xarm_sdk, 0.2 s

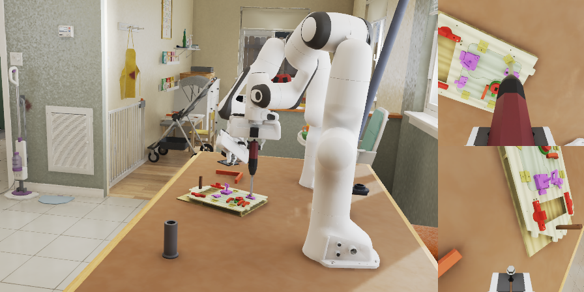R 444 -257 103, 0 71 -71, 56 59 59, 2. L 328 -41 228, 0 1 -100, -100 -1 0, 34. Camera 208 1623 590, 15 -96 -22, -99 -16 4
right.set_servo_cartesian([444.1, -256.5, 102.7, 140.4, -23.1, 154.5])
right.set_gripper_position(18)
left.set_servo_cartesian([327.8, -40.7, 228.3, -179.9, 0.3, -89.3])
left.set_gripper_position(363)

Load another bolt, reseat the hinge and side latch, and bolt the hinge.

right.set_servo_cartesian([435.1, -222.0, 96.4, 142.9, -34.7, 143.1])
right.set_gripper_position(0)
left.set_servo_cartesian([328.1, -39.1, 225.7, -179.8, -0.1, -89.9])
left.set_gripper_position(0)
